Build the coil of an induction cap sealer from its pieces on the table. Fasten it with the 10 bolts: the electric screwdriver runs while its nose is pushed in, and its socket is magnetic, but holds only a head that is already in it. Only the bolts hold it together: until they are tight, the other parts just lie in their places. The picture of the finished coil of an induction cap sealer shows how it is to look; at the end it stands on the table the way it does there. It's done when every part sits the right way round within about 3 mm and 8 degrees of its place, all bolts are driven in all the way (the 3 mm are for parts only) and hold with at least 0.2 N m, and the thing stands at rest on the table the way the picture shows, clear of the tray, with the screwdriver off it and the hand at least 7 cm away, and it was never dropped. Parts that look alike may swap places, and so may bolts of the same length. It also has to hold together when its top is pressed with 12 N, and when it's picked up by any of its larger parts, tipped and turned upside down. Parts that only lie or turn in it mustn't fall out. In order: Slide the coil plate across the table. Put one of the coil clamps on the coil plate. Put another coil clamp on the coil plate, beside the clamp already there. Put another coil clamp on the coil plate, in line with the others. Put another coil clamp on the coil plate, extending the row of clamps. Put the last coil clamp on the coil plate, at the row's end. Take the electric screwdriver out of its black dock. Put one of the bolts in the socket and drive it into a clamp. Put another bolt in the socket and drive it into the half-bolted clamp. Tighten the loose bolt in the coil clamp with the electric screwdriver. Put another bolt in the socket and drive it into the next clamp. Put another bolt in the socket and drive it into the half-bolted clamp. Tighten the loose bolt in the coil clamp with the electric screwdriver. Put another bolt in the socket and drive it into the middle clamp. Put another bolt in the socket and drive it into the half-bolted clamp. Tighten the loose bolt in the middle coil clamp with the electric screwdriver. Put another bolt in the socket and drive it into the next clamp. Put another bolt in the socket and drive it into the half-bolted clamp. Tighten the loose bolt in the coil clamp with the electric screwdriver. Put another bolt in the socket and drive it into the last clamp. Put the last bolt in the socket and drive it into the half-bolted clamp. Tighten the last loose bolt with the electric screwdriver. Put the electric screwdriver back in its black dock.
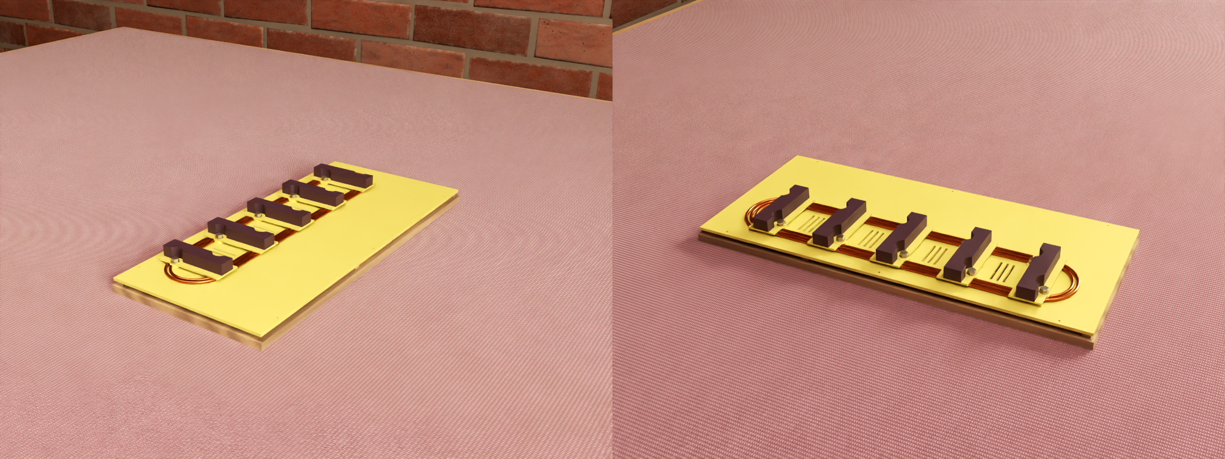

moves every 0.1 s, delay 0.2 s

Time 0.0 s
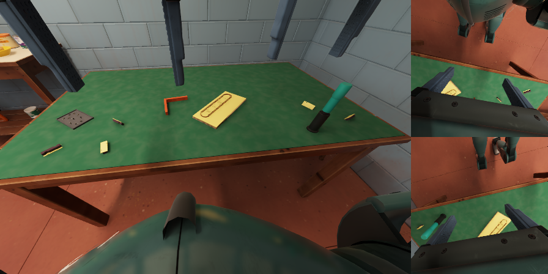C546 R544519317499600500401499488110e605498287 L477519290500600500401500488110e411499287 E492546

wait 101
E502501
E514504
E528507
E533508
hold
hold
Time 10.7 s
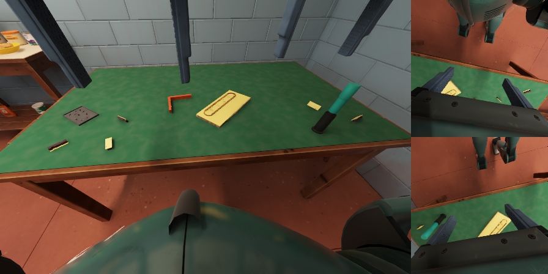C546 R547518315499600500400499491110e606498285 L479519291500600500400500490110e413498289 E495547

hold
hold
hold
hold
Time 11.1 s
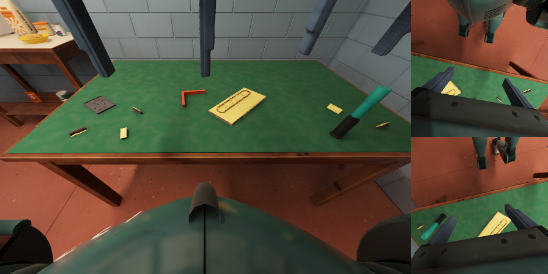C548 R555520311499600500400499501110e611500274 L485520294500600500400500500110e419500299 E500548

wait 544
R500501500 L500501500
Re503495500 Le498496502
hold
Re506491500 Le496492503
Re506489500 Le495491504
Re507487500 Le495488505
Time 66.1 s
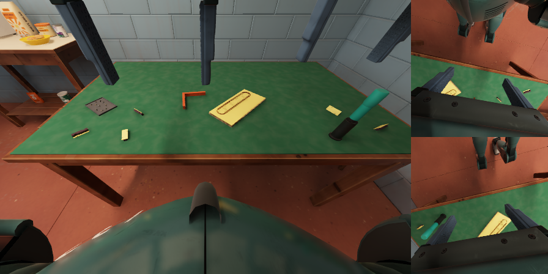C548 R555522311499600500400499500110e612500275 L485522292500600500400500499110e418500297 E500548

Re506489500 Le495490504
Re506488499 Le496490503
Re505488500 Le496490503
Re505489500 Le496490503
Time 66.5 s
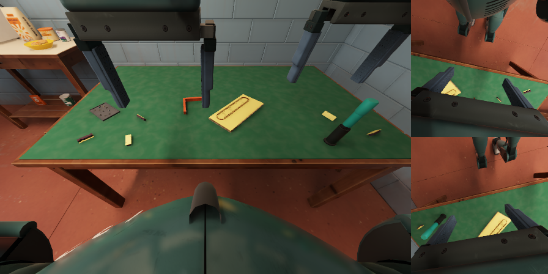C548 R554531311499600500400499501110e614505274 L485532293500600500400500500110e416506300 E500548

Re504489500 Le497491503
Re504490500
L500499500
R500499500e502493500 Le498494501
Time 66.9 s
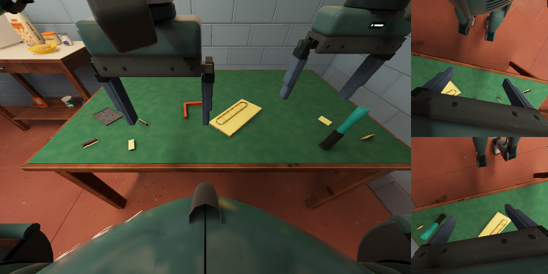C548 R555539311500600500400500501110e617508274 L485540293500600500400500500110e415509301 E500548

hold
hold
hold
hold
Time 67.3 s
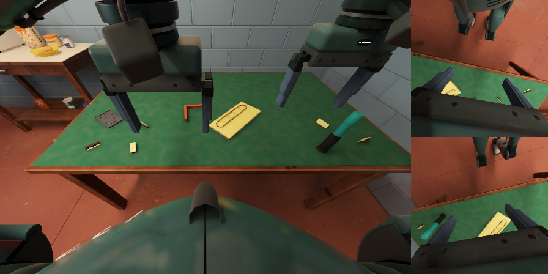C548 R553542312500600500400500500110e616507275 L483542294500600500400500500110e412509303 E500548

hold
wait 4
B502498500
B509494500
B519488500
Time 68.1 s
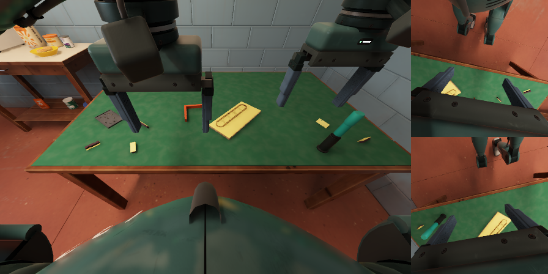C548 R553541312499600500400499500110e616507275 L483542294500600500400500500110e412509302 E500548

B528481500
B536475500
B543471500
B548468500
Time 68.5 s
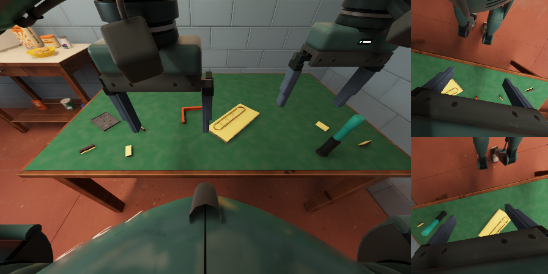C548 R558541314500600500400500500110e621507278 L488542295500600500400500499110e417509303 E500548

B551466500
B551465500
B550466500
B546469500
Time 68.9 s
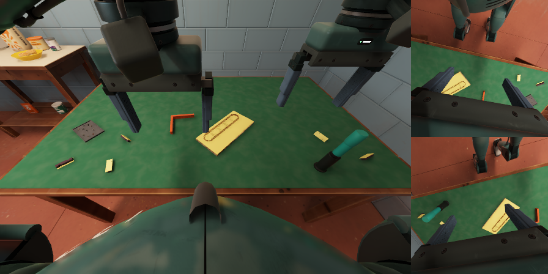C548 R557540311500600500400500500110e620506275 L487540293500600500400500499110e416508301 E500548

B541473500
B533477500
B526482500
B517489500
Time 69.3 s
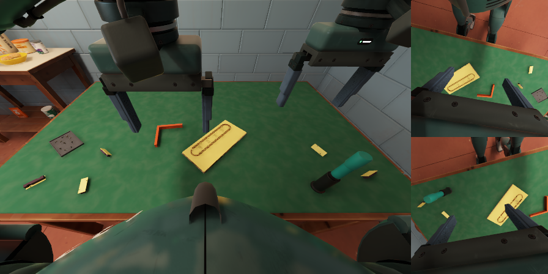C548 R560539313499600500400499500110e623505276 L490539295500600500400500499110e419507303 E500548

B507496500
hold
hold
hold
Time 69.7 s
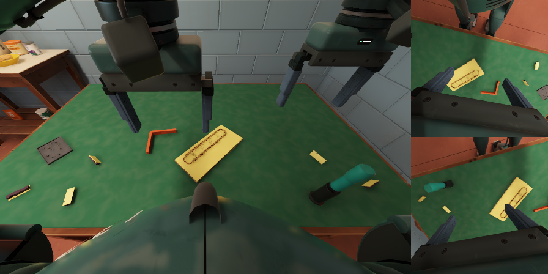C548 R553544310499600500400499500110e616509274 L483544292500600500400500499110e412511300 E500548

hold
hold
hold
hold
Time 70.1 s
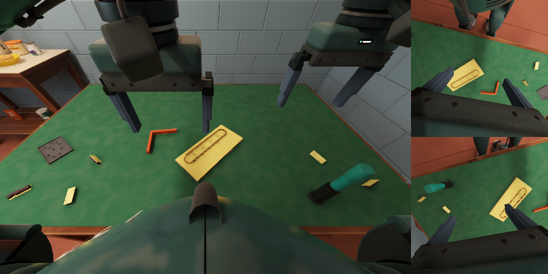C548 R553544310499600500400499500110e616509274 L483544292500600500400500499110e412512300 E500548

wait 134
R500500500500500500485 L500500500500500500468
R499505504500501500500 L494503500500499500500e492498496
R497511511500503500500 L486507500500498500500e482496490
R495519519500506500500 L475511501500497500500
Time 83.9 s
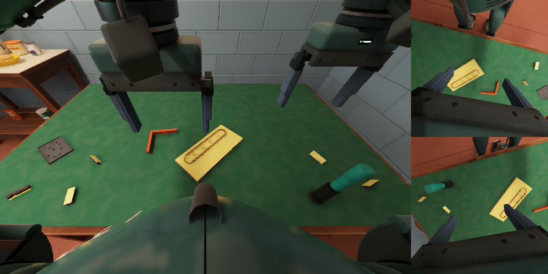C548 R553544310499600500400499500102e616509274 L483544292500600500400500499105e412512300 E500548

R494527525500509500500 L466515501500496500500e464512483
R493532530500511500500 L459519502500495500500
R492534531500511500500 L457520501500494500500
R492534531501510500500 L456520501500494500500
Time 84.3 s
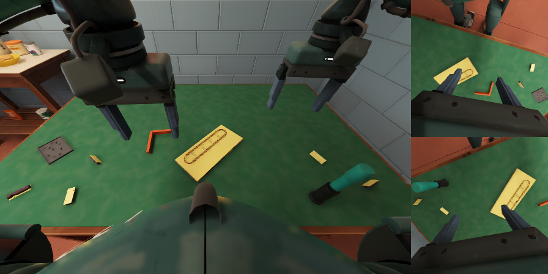C548 R551554319499600500401500510095e614511278 L471550292500600500400500494078e401513294 E500548

R492535532501511500500e486507519 L456520502500494500500
R492534533501511500500 L457519502500494501500
R492534532501511500500 L457519501499494501500
R492535532500511500500 L457520501499494501500
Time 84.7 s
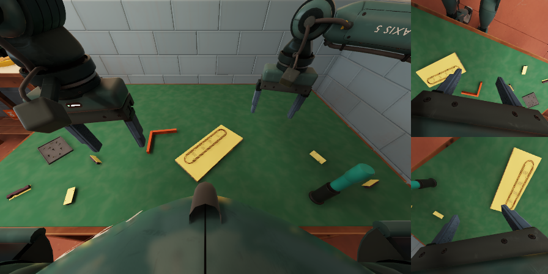C548 R547569333500600500404500526095e608515287 L452559293501600500401501485078e383524282 E500548

R492534532500511500500 L457520502500495500500
R492535532501511500500 L456520502501495500500
R492535532501511500500 L456519501500494501500
R492535532501511500500 L456519501500494501500
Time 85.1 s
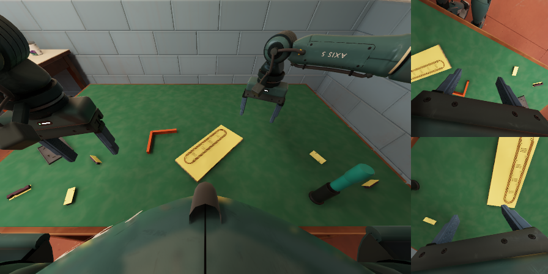C548 R544584347500600499409500542095e600521296 L433568293501600500403500476078e370533263 E500548

R492535532501511501500 L456519502500494500500
R492535532501510501500 L456519502500494500500
R492534532501511500500 L456519501500494501500
R492534531501511500500 L456520501500494501500
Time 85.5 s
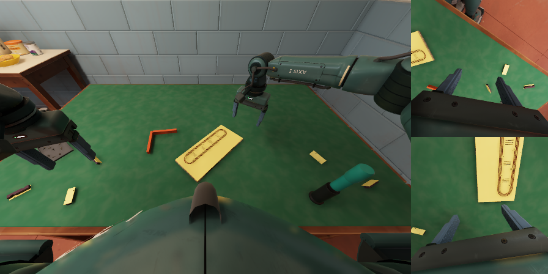C548 R540599361500600500417500556095e590530304 L414576294501600500405500468078e365537242 E500548

R492532528501509500500 L457519501500494500500
R494531521501507500500 L456519502501494500500e502502476
R496528513501504500500e478517504 L456520502501494501500
R499521507501502500500 L456520501500494501500e502501486
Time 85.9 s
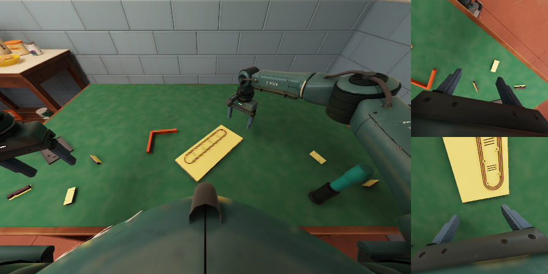C548 R537614373500600500426500568095e576540310 L395585294501600499409500459078e364538228 E500548

R500514503 L457520500500494501500
R500510500500500500500 L457520501500494500500
L457519503500495500500
L456520502500495501500
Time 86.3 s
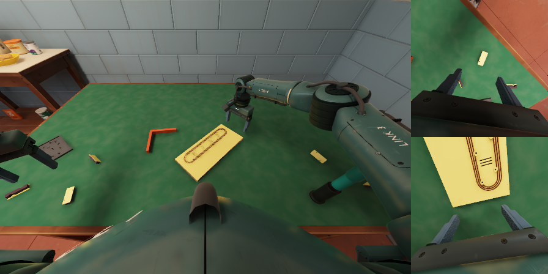C548 R537621377500600500429500571095e568545311 L375592298500600500412500452078e363536224 E500548

L457520502501494501500
L456519501501494500500
L456519501500494500500
L457520501500494501500
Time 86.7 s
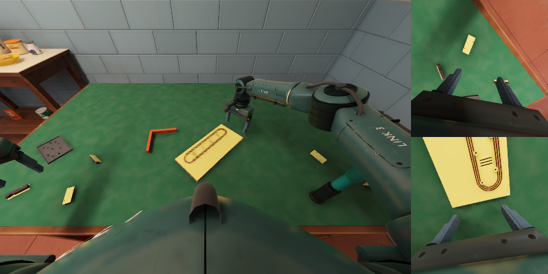C548 R537621377500600500429500571095e568546311 L356600299500600500416500445078e363536224 E500548

L457520502500494501500
L458519502500494501500
L461519503500495500500
L470521502501496500500
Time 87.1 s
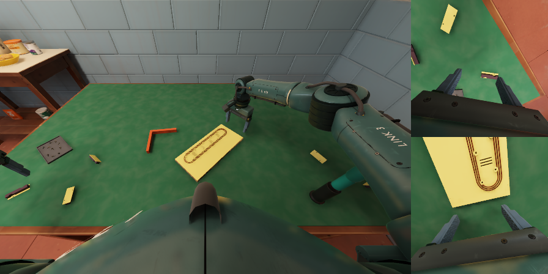C548 R537621377500600501429500571095e568546311 L337609299500600499422500438078e362537230 E500548

L482522502
L492519501500499501500
L498514501
L500509501
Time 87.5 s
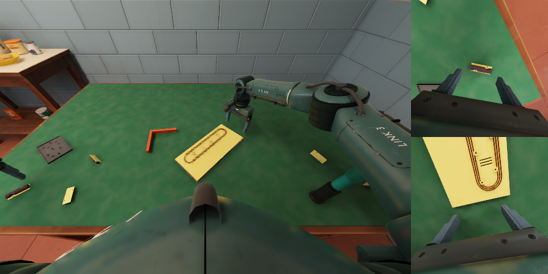C548 R537621377500600501429500571095e568546311 L325618300500600500425500434078e362539238 E500548

hold
L500500500
hold
hold
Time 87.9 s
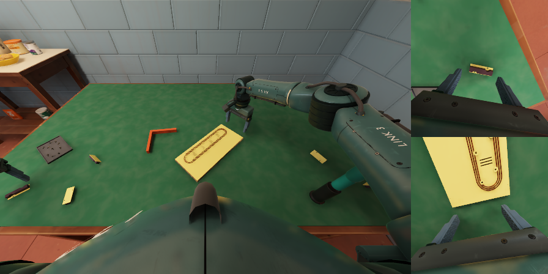C548 R537621377500600500429500571095e568546311 L325621300500600500425500434078e362540240 E500548

hold
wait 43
R500505500
R499513500
R498517499
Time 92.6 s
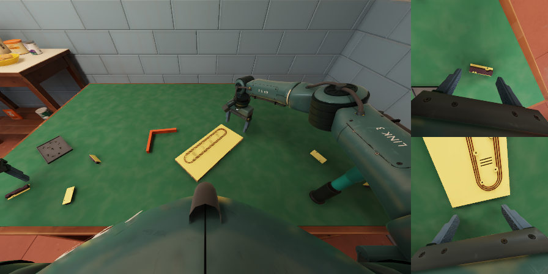C548 R537621377500600500429500571095e568546311 L325621300500600500425500434078e362540240 E500548

R498516499
R497511497
R494505494
R492502492
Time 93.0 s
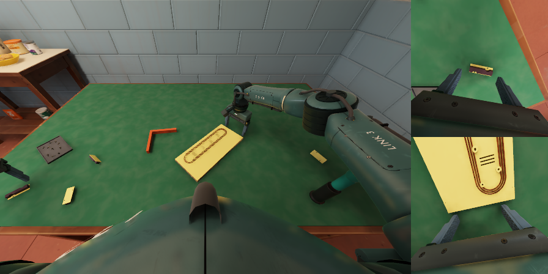C548 R536628377500600500429500571095e566549311 L325621300500600500425500434078e362540240 E500548

R490500491
R484500486
R480500483
R479500481
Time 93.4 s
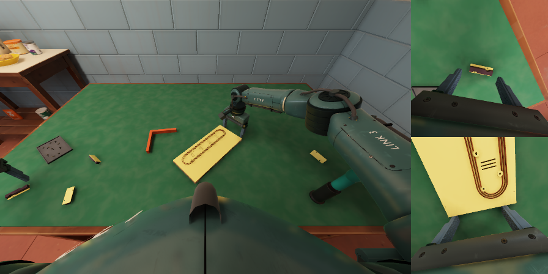C548 R532628373500600501429500571095e567549311 L325621300500600500425500434078e362540240 E500548

R479500481
R479500481
R479500482
R478500482
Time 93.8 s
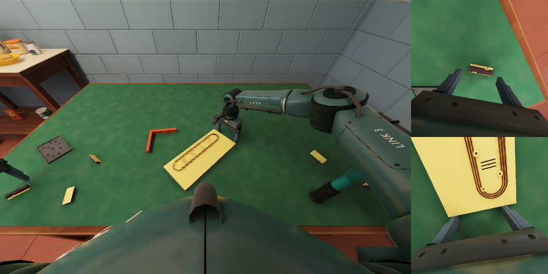C548 R523628365500600501429500571095e569547311 L325621300500600500425500434078e362540240 E500548

R478500482
R479500482
R479500482
R479500481
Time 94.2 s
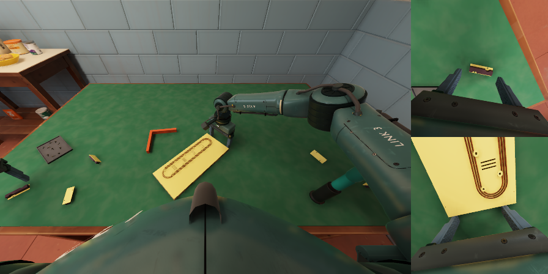C548 R514628358500600501429500571095e567546312 L325621300500600500425500434078e362540240 E500548

R480500482
R481500483
R481500483
R485500486
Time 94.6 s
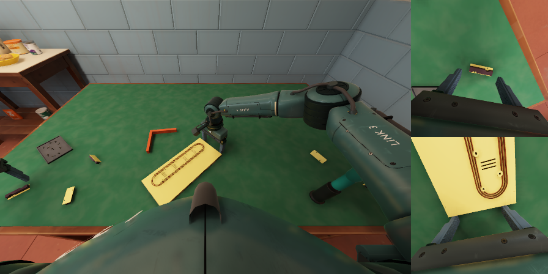C548 R505628350500600501429500571095e564545312 L325621300500600500425500434078e362540240 E500548

R489500490
R491500492
R492500493
R494497495
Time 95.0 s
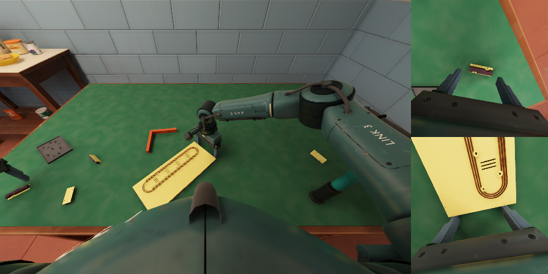C548 R499628345500600501429500571095e561545312 L325621300500600500425500434078e362540240 E500548

R496493497
R499487500
R502482502e504486500
R503483502
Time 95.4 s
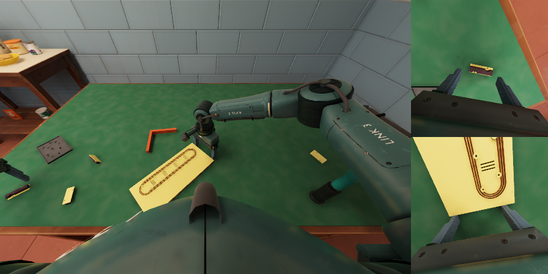C548 R497626343500600500429500571095e560544313 L325621300500600500425500434078e362540240 E500548

R503487501
R502493500
hold
hold
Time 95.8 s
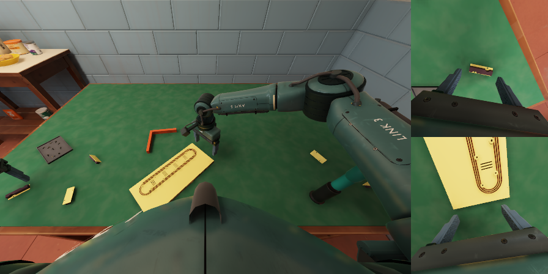C548 R498620343500600500429500571095e562539313 L325621300500600500425500434078e362540240 E500548

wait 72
L499503499500499500500
L499508497500498500500
L499512496
L499513498
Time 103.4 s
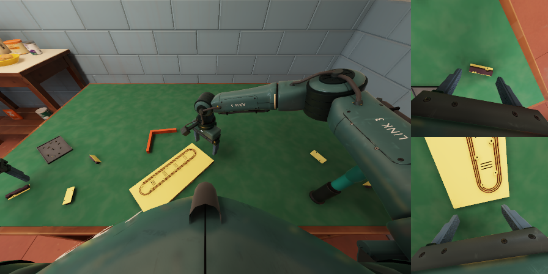C548 R498620343500600500429500571095e562539313 L325621300500600500425500434078e362540240 E500548

L500512499
L501511500
L500507500
hold
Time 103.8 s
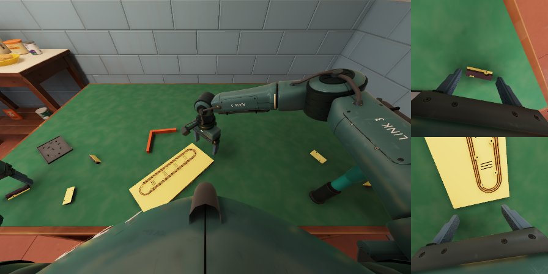C548 R498620343500600500429500571095e562539313 L325627299500600500426500433078e362541241 E500548

hold
L500500500500500500460
L500500500500500500460
L500500500500500500460
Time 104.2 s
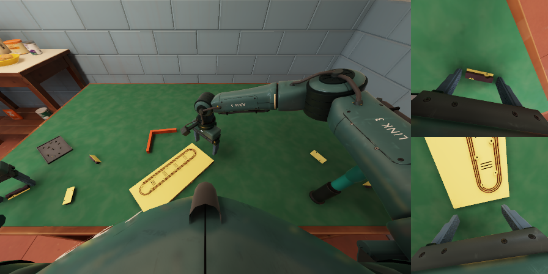C548 R498620343500600500429500571095e562539313 L325629299500600500426500433078e362542242 E500548

L500500500500500500460
L500500500500500500460
L500500500500500500490
L500500500500500500490
